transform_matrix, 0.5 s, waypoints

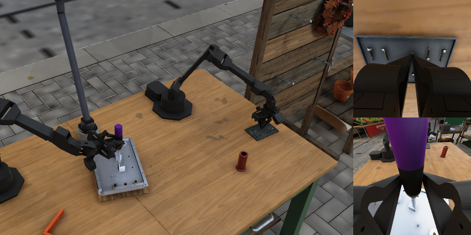R 322 -35 982, -6 94 -33, 100 6 0, 31. L 454 733 775, 0 0 -100, 13 99 0, 2. Camera 1455 -764 2194, -58 52 -63, 63 77 7
right matrix: -0.023 0.998 -0.055 0.322 0.333 0.060 0.941 -0.035 0.943 0.003 -0.334 0.982; gripper: 0.031
left matrix: -0.992 0.130 -0.001 0.454 0.130 0.992 0.003 0.733 0.001 0.003 -1.000 0.775; gripper: 0.002

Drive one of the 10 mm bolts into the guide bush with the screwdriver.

right matrix: -0.021 0.998 -0.056 0.322 0.335 0.059 0.940 -0.035 0.942 0.001 -0.336 0.973; gripper: 0.021
left matrix: -0.997 0.012 0.072 0.447 0.008 0.999 -0.045 0.695 -0.072 -0.044 -0.996 0.815; gripper: 0.000
